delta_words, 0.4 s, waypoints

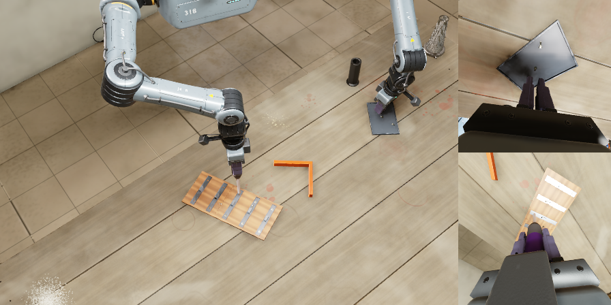R -73 1378 929, 1 100 0, 11 0 -99, 33. L 437 1517 1246, -15 98 15, -73 -1 -68, 10. Base. Camera 1563, -6 81 58, 100 7 0

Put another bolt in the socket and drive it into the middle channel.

R right 0 close 33 L right 2 down 15 tipright 1 B500500500
